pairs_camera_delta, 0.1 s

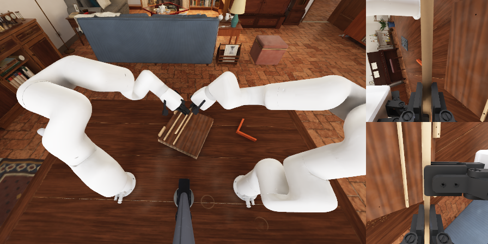R 61 -94 768, -48 29 82, -75 -62 -22, 6. L 11 -63 753, 75 62 22, -49 30 82, 11. Camera 799, 0 -59 -81

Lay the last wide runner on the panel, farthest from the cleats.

R: position x=+1 y=+0 z=+0 rotation rx=+0.1 ry=+0.0 rz=-0.1 grip=-5 | L: position x=-1 y=+0 z=+0 rotation rx=-0.1 ry=+0.0 rz=+0.1 grip=+17
